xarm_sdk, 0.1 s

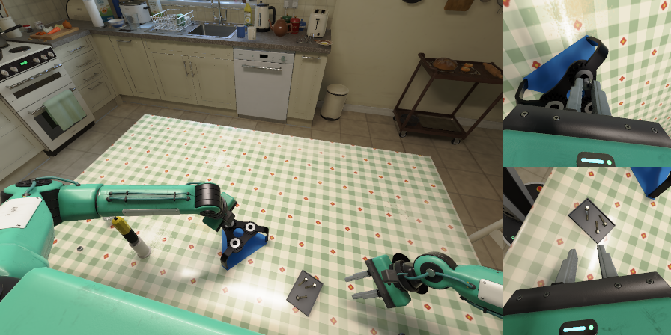R 379 -217 120, -11 60 -79, 84 48 25, 32. L 499 195 118, 29 -11 -95, 89 -34 31, 15. Head 14 46. Camera 133 19 799, 67 17 -72, 24 -97 0
right.set_servo_cartesian([378.9, -216.6, 120.2, 162.6, -33.7, 129.9])
right.set_gripper_position(251)
left.set_servo_cartesian([498.9, 194.6, 117.6, 162.0, 0.3, 69.2])
left.set_gripper_position(117)
head.move(14.0, 46.0)

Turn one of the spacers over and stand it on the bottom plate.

right.set_servo_cartesian([349.9, -261.3, 92.2, 170.5, -22.0, 124.7])
left.set_servo_cartesian([498.8, 193.6, 115.9, 162.4, 0.1, 69.0])
left.set_gripper_position(3)
